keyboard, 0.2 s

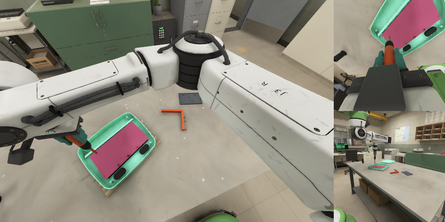R -298 363 132, -11 99 -3, 97 12 21, 30. Base. Head -20 56. Camera 1352, 0 83 56, 100 0 0

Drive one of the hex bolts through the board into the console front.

> a34 f3 s10 i1 q4 l4 x30
